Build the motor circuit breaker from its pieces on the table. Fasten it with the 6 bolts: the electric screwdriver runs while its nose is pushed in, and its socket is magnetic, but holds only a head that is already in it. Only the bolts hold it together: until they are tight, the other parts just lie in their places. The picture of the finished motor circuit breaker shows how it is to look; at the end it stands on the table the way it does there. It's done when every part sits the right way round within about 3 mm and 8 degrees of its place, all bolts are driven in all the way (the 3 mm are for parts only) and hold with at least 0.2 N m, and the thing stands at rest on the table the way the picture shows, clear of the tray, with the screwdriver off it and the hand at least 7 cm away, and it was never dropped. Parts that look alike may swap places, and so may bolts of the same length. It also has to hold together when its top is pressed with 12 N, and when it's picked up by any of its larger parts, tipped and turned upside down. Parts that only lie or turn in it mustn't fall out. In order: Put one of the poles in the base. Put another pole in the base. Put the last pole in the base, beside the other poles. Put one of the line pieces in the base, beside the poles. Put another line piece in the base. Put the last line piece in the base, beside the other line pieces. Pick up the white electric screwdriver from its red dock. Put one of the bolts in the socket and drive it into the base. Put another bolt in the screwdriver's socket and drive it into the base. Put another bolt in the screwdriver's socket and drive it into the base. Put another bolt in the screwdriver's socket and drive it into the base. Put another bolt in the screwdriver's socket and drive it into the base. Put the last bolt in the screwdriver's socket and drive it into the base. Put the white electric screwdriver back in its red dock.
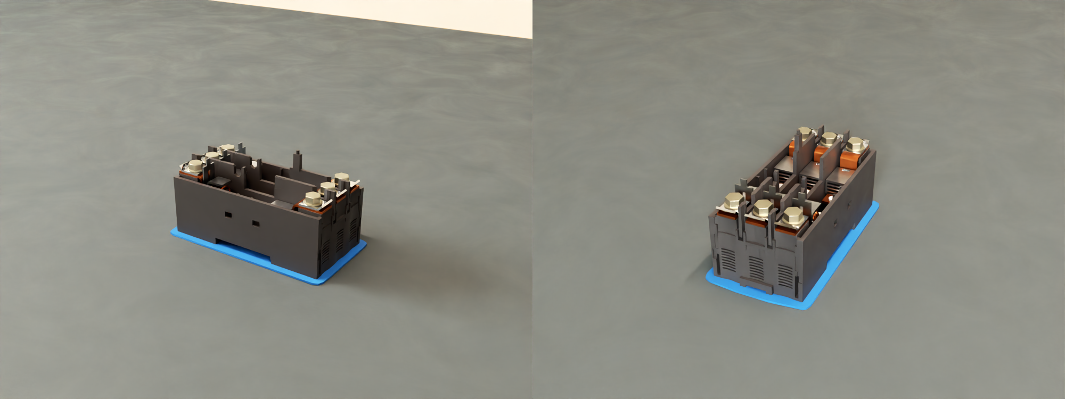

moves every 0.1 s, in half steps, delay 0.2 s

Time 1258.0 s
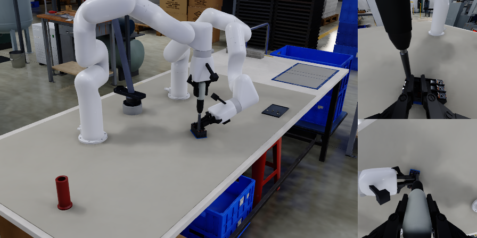C525 R525646630501600498414500450036e421559625 L529685638414533461458500591013e550585726

hold
hold
hold
hold
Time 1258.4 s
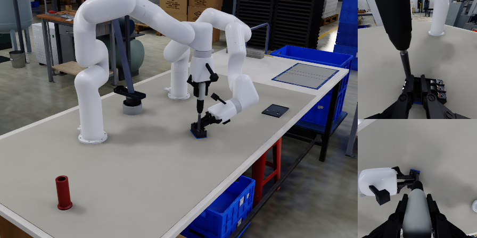C525 R525646630500600498414500450036e421559625 L529685638414533461458500591013e550585726

hold
hold
hold
hold
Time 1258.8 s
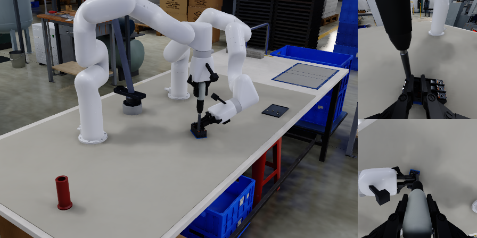C525 R525646630501600498414500449036e421559625 L529685638414533461458500591013e550585726

hold
hold
hold
hold
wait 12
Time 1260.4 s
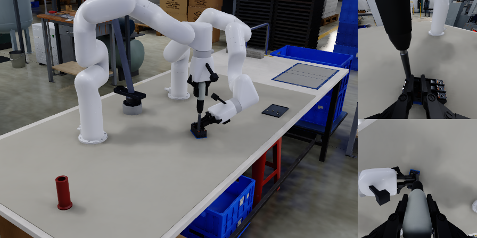C525 R525646630501600498414500450036e421559625 L529685638414533461458500591013e550585726

hold
L500502500
L502504501
R498510499
R498506499
R498500499
R497496501
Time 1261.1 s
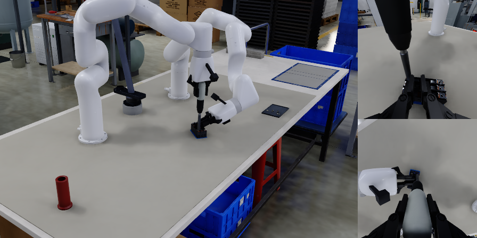C525 R525646630501600498414500450036e421559625 L529685638414533461458501591013e550586726

R497490501
R498480499
R500466500
R503462499
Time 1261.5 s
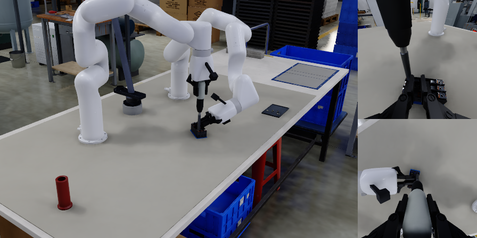C525 R525645630502600498414500450036e420559625 L529685638414533461459501591013e551586726

R500476500
R500484500
R500490500
hold
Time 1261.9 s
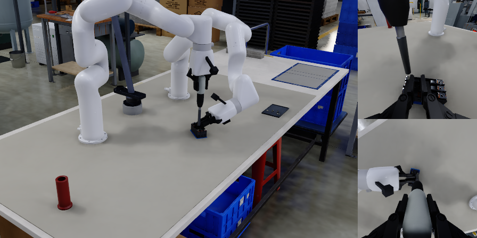C525 R525638630501600498414500450036e419559625 L529685638414533461459501591013e551586726

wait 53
L501502503
L504496502
L509488505
L516480509504498500500
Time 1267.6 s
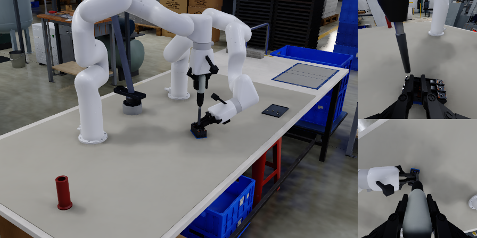C525 R525638630501600498414500450036e419559625 L529685638414533461458501591013e550586726

L525474513511496501500
L533474518520492504495
L547476526533484506500
R501496503 L554482534544478508500
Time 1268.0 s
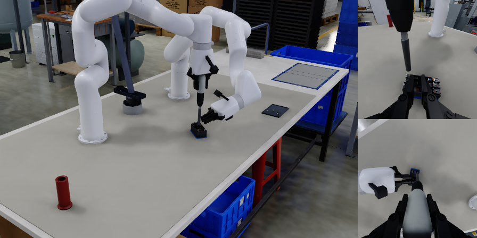C525 R525638630501600498414500450036e419559625 L533680640415534460456495590013e549583728

R505494507 L563488543554472509500
R515490515 L566494547560468512500
R525486525 L567496548563464514500
R536480535 L567494543561464513500
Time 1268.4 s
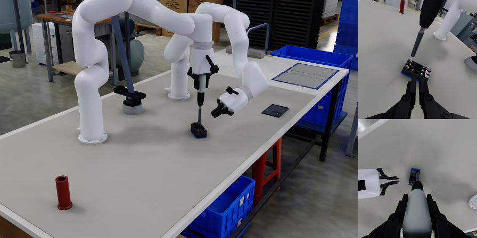C525 R526637631501600498414500450036e419559625 L545677648420544459442462573006e546578733

R544476549 L566494542560462512500
R548474553 L565498544561458510500
R545478547 L564498546558456511500
R542484541 L564498546556454510500
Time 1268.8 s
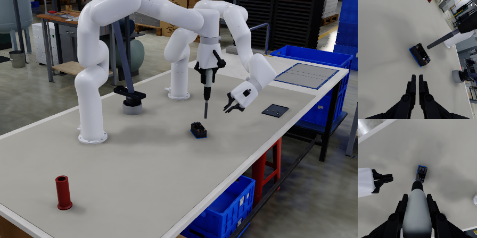C525 R534633639501600498414500450036e427561624 L560676658427555459433432529006e543574736

R529490527 L563502548553452511500
R517492518 L560504544552452510500
L562504545552448510500
L561504547549446511500
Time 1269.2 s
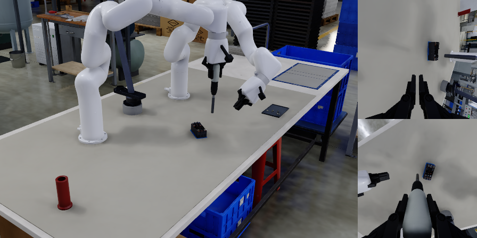C525 R542630647501600498414500450036e436564624 L573676668436566460438426475006e540572738

L565506549549444511500
L565508549547444510500
L565508544544442508500
L564510546542440507500
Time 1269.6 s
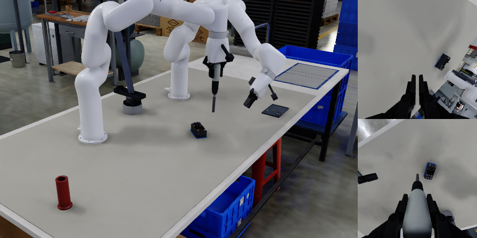C525 R542630648501600498414500450036e437564624 L588677678447576463464440429006e540571739

L564510546542438507500
L562510545537438507500
L564512546536436506500
L564512546534436505500
